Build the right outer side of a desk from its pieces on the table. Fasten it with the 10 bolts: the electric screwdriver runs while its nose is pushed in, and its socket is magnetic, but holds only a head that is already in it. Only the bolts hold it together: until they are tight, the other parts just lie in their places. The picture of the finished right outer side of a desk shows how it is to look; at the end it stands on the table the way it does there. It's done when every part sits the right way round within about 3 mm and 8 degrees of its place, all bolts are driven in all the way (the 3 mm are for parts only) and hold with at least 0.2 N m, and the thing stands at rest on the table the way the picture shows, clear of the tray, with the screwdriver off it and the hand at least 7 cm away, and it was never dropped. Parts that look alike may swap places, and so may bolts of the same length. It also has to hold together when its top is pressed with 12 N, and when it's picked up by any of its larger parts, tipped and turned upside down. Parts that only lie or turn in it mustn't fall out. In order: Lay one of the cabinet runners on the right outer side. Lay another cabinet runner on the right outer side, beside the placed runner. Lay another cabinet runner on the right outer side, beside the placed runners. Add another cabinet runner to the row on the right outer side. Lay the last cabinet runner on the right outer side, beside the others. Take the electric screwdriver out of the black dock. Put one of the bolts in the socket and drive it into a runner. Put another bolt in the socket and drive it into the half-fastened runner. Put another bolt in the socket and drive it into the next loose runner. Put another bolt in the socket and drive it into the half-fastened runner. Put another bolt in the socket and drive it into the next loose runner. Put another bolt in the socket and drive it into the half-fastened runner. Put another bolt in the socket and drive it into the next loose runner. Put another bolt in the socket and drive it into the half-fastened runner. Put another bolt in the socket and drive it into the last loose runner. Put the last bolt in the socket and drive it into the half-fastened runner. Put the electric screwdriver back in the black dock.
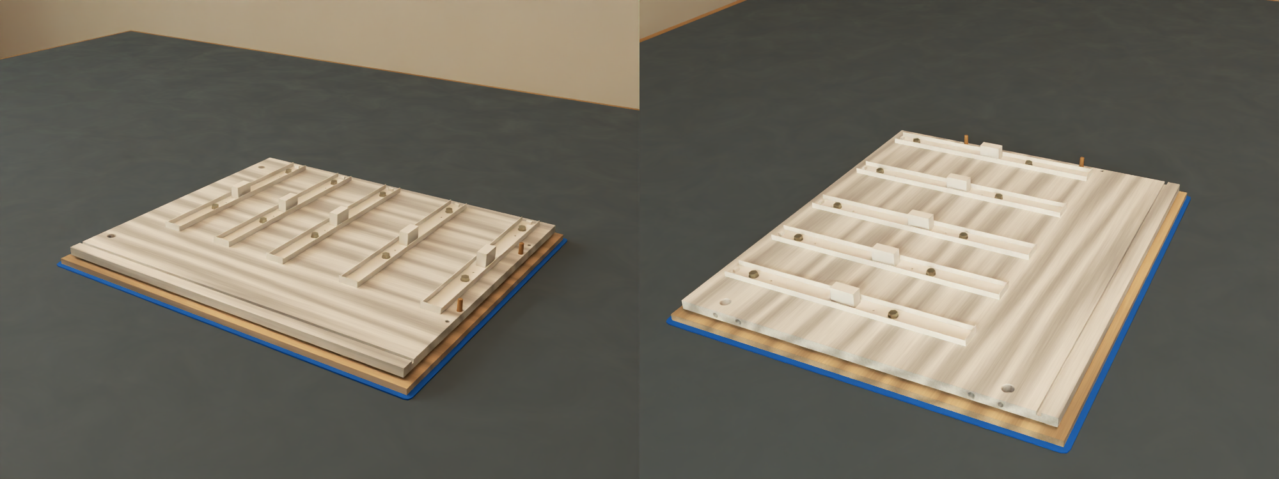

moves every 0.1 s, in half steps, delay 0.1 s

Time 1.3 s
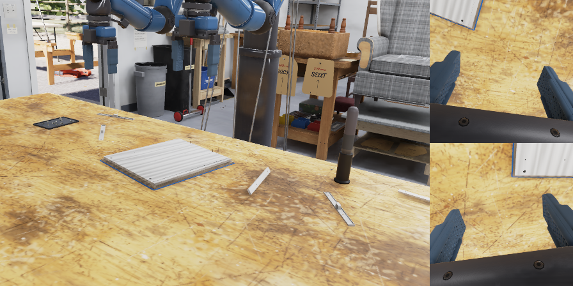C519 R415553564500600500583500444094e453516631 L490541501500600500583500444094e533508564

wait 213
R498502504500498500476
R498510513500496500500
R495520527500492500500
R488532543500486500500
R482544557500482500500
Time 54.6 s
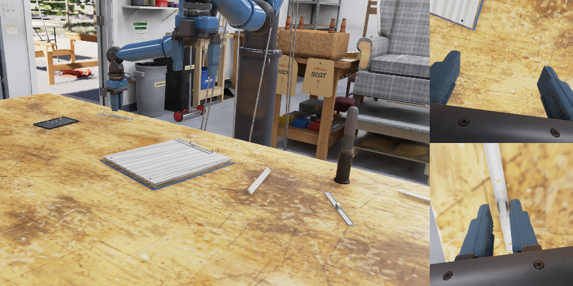C519 R398616682500600500465499406022e472529673 L490541501500600500583500444094e533508564

R496520501
R500512500
R500506500
hold
R500500500
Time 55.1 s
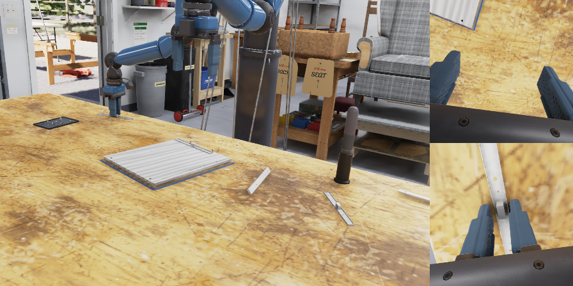C519 R397620683500600499464499407022e469529674 L490541501500600500583500444094e533508564

R500500500500500500478
hold
hold
hold
hold
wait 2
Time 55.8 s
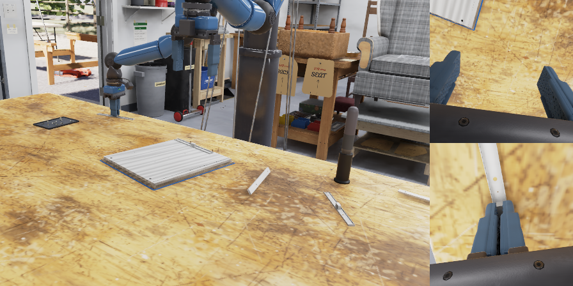C519 R397620683500600499464500407007e469529674 L490541501500600500583500444094e533508564

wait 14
R501496501
R501488501
R501478499
R503468494
R512466483500502500500
R521472467500504500500
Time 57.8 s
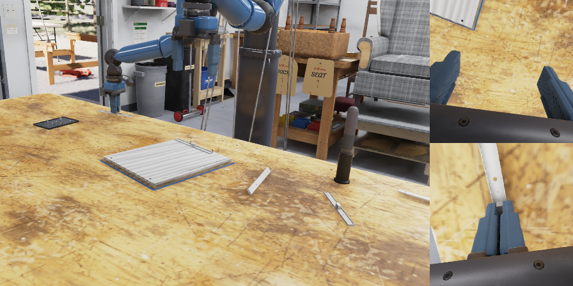C519 R397615682500600500464499407007e473529673 L490541501500600500583500444094e533508564

R533484447500506500500
R545498431500508500500
R553510421499508499500
R554514417497508500500
R557514414497510500500
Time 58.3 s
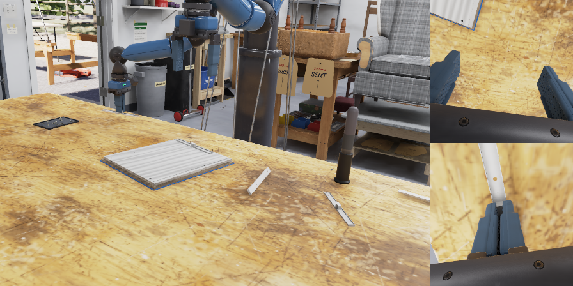C519 R409613664500600500458500409007e485529674 L490541501500600500583500444094e533508564

R558514413497510500500
R558510413499508499500
R561506416499508499500
R563500417497510500500
R565494420497510500500
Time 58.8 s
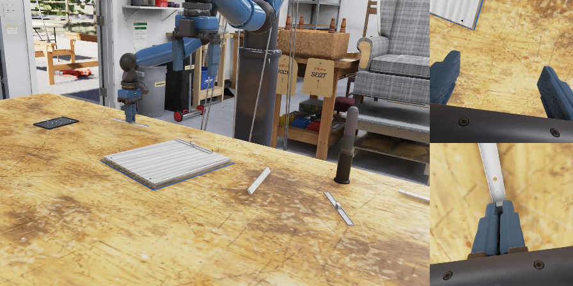C519 R425616640500600500450500413007e488528681 L490541501500600500583500444094e533508564

R568490423499510499500
R568490423499510499500
R567490422499508499500
R568492421499508499500
R568492421499510499500
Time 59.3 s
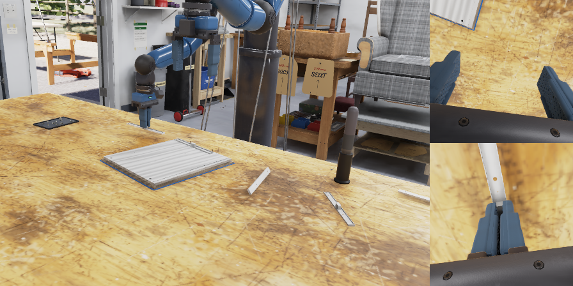C519 R443613619499600500443500418007e482529683 L490541501500600500583500444094e533508564

R567490419499510499500
R568490418499510499500
R571490421500510497500
R570488419500510497500
R568490418499508499500
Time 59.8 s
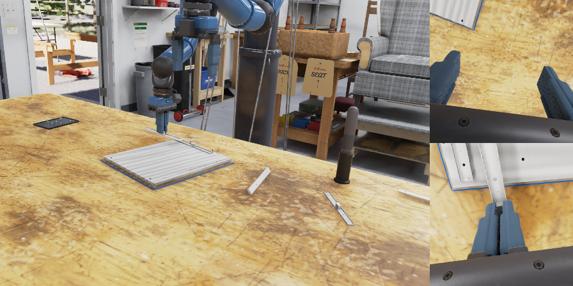C519 R462611597499600500435500424007e476529670 L490541501500600500583500444094e533508564

R567492422499508499500
R559494429499508499500
R547500442500508500500
R536506459
R522508474499502499500
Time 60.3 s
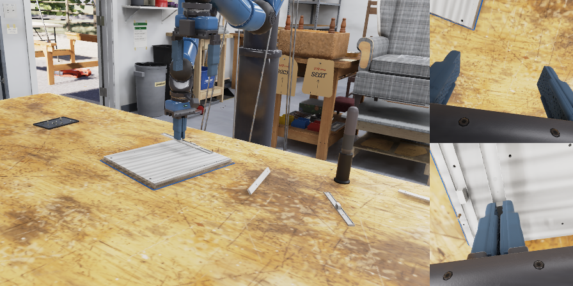C519 R477610578499600500430500429007e477527653 L490541501500600500583500444094e533508564

R509508489
R501506499
R500502500
hold
hold
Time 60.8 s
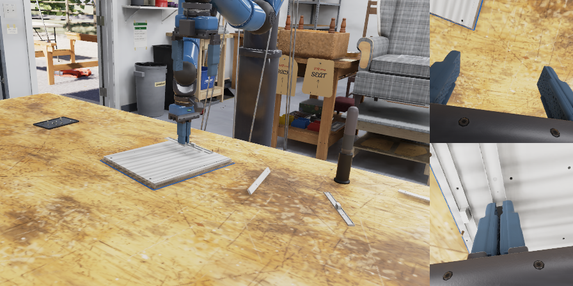C519 R479612575500600500429500429007e477527651 L490541501500600500583500444094e533508564

hold
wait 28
R499500501
R496502498
R492504497
R487504495
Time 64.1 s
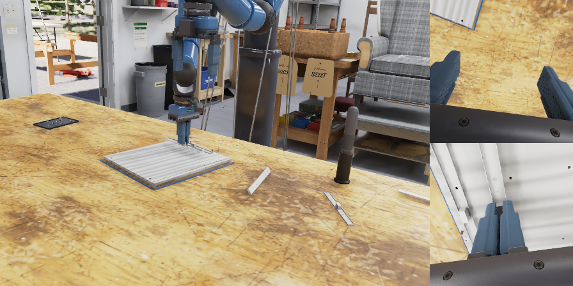C519 R479612575500600500429500429007e477526650 L490541501500600500583500444094e533508564

R485508495
R486512497500502500500
R489512497
R493512498500500500500
R496510498
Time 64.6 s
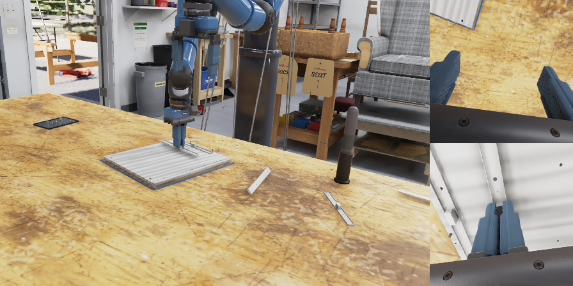C519 R475615574500600500429500430007e476526648 L490541501500600500583500444094e533508564

R499506499
R500504500
hold
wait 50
R500502503500500500514
R500502503500500500510
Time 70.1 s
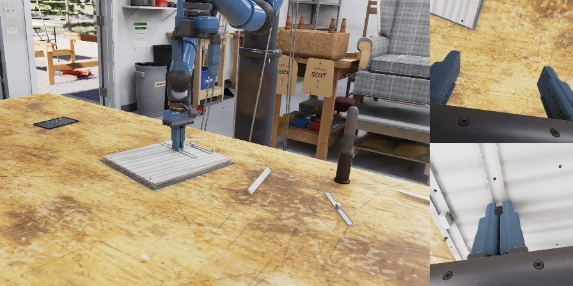C519 R475617574500600500429500430007e476526647 L490541501500600500583500444094e533508564

hold
hold
R500500500
R500496500
R500490500
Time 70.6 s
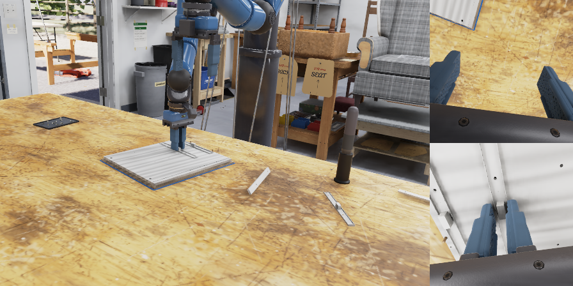C519 R475617574500600500429500430017e476526647 L490541501500600500583500444094e533508564

R500482500
R500472500
R500464500
R500462500
R501470501
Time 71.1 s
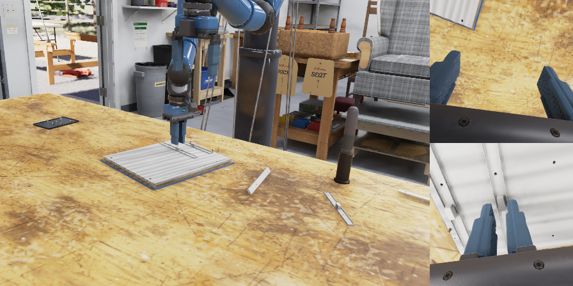C519 R475610574500600499429500430017e476527651 L490541501500600500583500444094e533508564

R503478500
R501488499
hold
hold
hold
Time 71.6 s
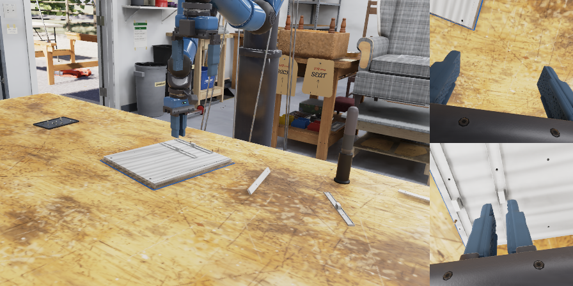C519 R475606574500600500429500430017e476527651 L490541501500600500583500444094e533508564

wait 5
B500504500
B500512500
B500523500
B500533500
R507498496 B500541500
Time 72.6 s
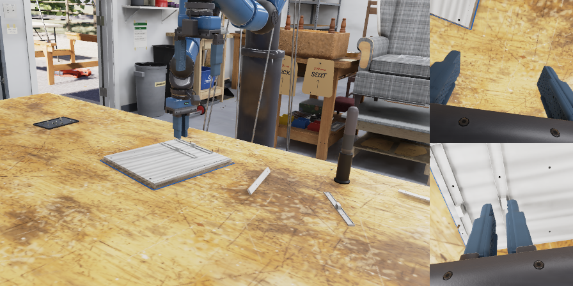C519 R480606570501600499429500430017e484527646 L494541498500600499583499444094e540508558

B500547500
B500551499
B500552499
B500551499
B500548500
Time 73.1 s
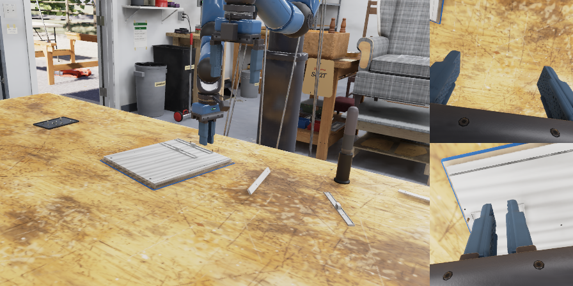C519 R503606555500600500429500430017e507527631 L518541482500600500583500444094e563508543

B500543500
B500536500
B500527500
B500516500
hold
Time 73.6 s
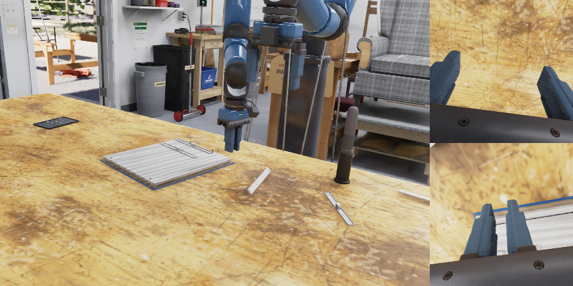C519 R520606543500600500429500430017e522527621 L535541470499600500583501444094e578508533

hold
hold
hold
hold
hold
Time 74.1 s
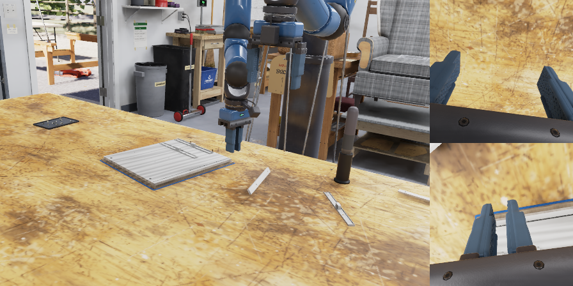C519 R519606544500600500429500430017e521527621 L534541471500600500583500444094e577508533

hold
hold
hold
hold
hold
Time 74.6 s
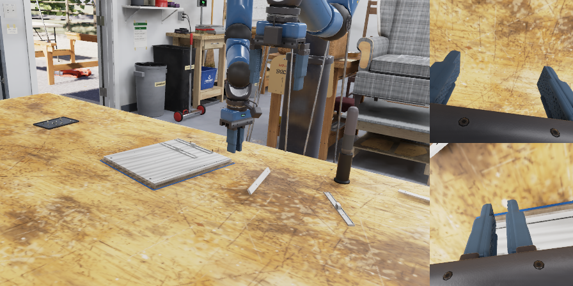C519 R520606543500600500429500430017e522527621 L535541470500600500583500444094e578508533

hold
hold
hold
hold
hold
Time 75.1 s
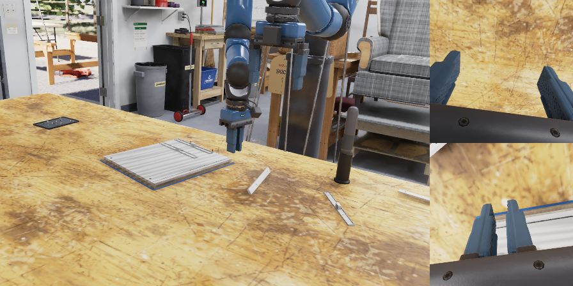C519 R520606543500600500429500430017e522527621 L535541470500600500583500444094e578508533

hold
hold
hold
R497500497 L501504504500500500476
R490500495 L502510511
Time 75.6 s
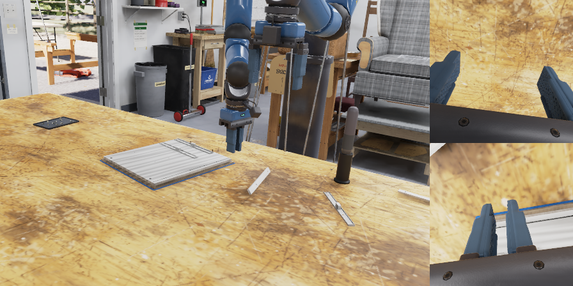C519 R520606543500600500429500430017e521527621 L535541470500600500583500444094e578508533

R479500489500498500500 L502524523500498500500
R465500483500496500500 L504540537500496500500
R451500477500496500500 L505556553500496500500
R439498469500496500500 L507566564500494500500
R429498465500494500500 L507574570500494500500
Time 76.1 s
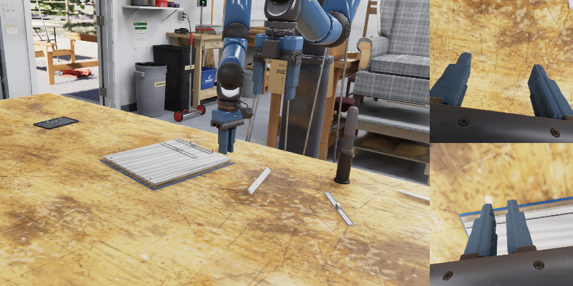C519 R510606539500600500430500428017e518525614 L536552480500600500584500446070e583516544

R426500462500494500500 L507576570500494500500
R425500460499494501500 L509576571500494500500
R426498462499494501500 L507574570500494500500
R433498466500494500500 L507574570500494500500
R444498472500496500500 L507574570500494500500
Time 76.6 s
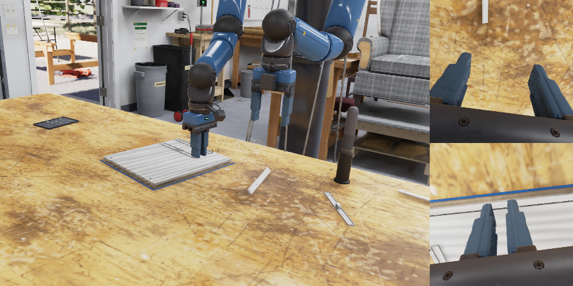C519 R490606528501600500435500424017e509517599 L538573500500600500587500451070e592525561

R457498480500496503500 L510574570501494501500
R472500488 L510574570501494501500
R486500491 L509574568500494500500
R494498497500500500500 L510574570500494500500
L509570565500494500500
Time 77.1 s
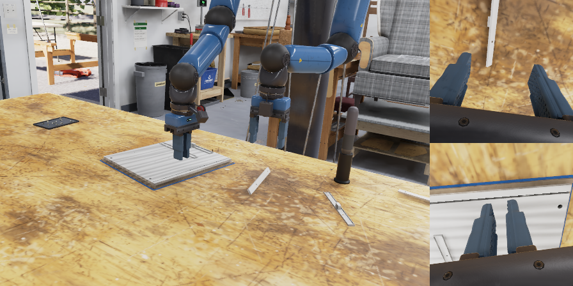C519 R481606524500600500437500423017e505512592 L541594519500600500590499457070e601528573

L506562560500496500500
L502548547501496501500
L503532530
L502518517
hold
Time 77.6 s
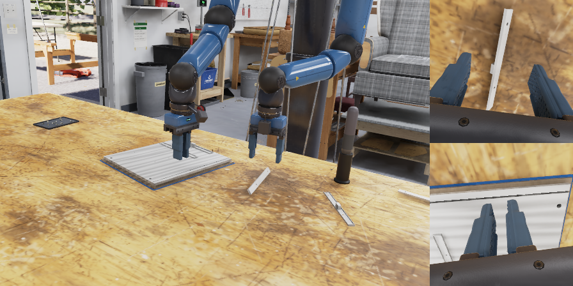C519 R481606524500600500437500423017e505512592 L543608532500600500592500460070e605529577

hold
hold
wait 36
L501502501500500500460
L500506503499500499460
L500514503499500499460
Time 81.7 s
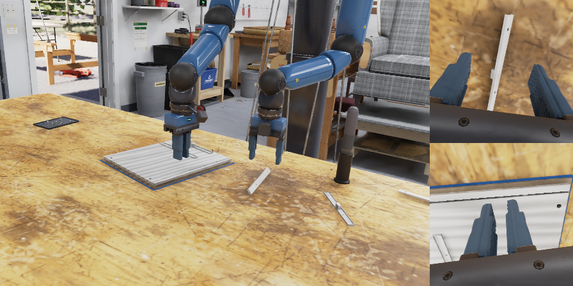C519 R481606524500600500437500423017e505512592 L543609533501600500592500460070e605529577

L500524503
L500530503
L501536504497500500500
L503536503
L503530503
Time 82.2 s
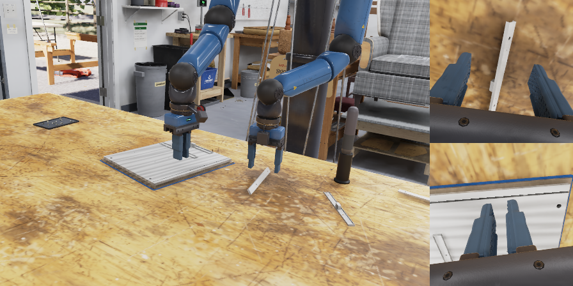C519 R481606524500600500437500423017e505512592 L543618533501600499592499460066e603529576

L501522501500500500462
L500514500
L500508500
hold
L499500501
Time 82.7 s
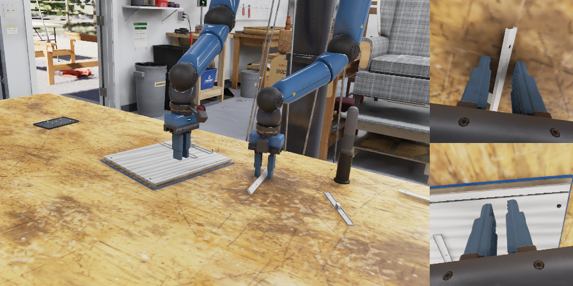C519 R481606524500600500437500423017e505512592 L543621533501600499592499460028e602529575

L499500501500500500472
hold
hold
hold
hold
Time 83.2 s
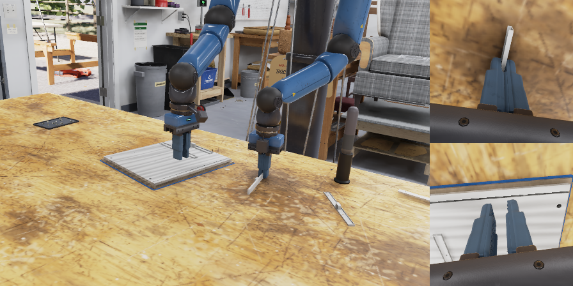C519 R481606524500600500437500423017e505512592 L543621534501600499592498460003e602529575

hold
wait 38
R500500500500500500533
R501496501500504497500 L500494500
R503488503499508493500 L500488500
R505480509499518484500 L497476500
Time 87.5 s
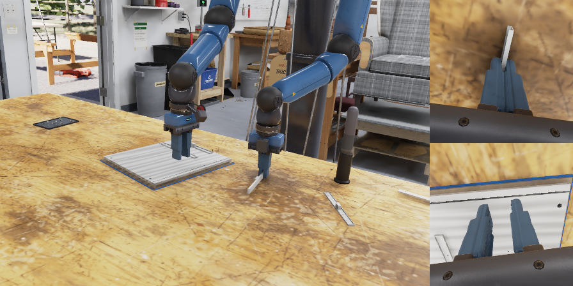C519 R481605524502600500434501425039e504513593 L543620533501600499592499460003e602529575

R511470515501530475500 L494466503500498503500
R513460517504538469500 L483456508501496510500
R515452519507542463500 L467448514502492517500
R515450522511546459500 L447446519503488527500
R515448522514546460500 L431450529506486536500
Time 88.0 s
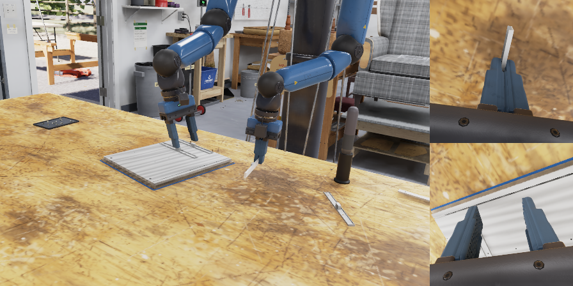C519 R485594529532595498416527454050e500515599 L535608536488599500593511466003e607529579

R515446522517544460500 L418450532507484543500
R513446520521542458500 L411450533510482546500
R515452519523538460500 L411450533511482547500
R516458518521532464500 L410448535512482549500
R518470513518524472500 L418452532514484544500
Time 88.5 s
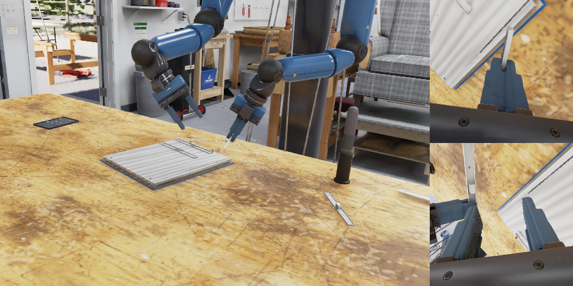C519 R489580535563577495423563494050e495515602 L511594546448585504584552484003e611529581

R519484509515516481500 L432458527513488537500
R515496505509508489500 L453468519509492527500
R511504500 L470480512506494519500
R507506499 L484490506502496511500
R504502502500500500500 L494496503
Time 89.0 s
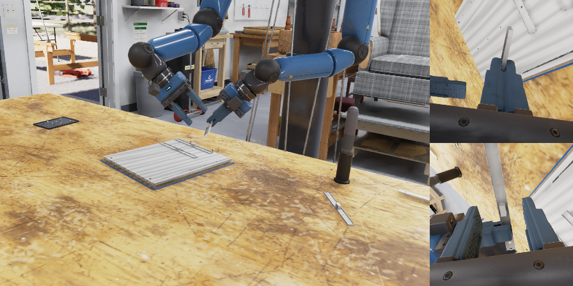C519 R493579536570571495429570505050e495515602 L500586551430571505571570495003e612529582

hold
R499500501
L500500500
hold
hold
hold
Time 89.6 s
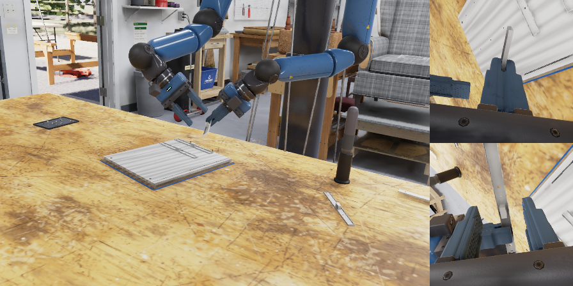C519 R493579536570571495429570505050e495516602 L499586551430571505571571495003e612529582

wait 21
R501500501500500500472
R504502504
R508504509
R511508515
R513512517501502499500
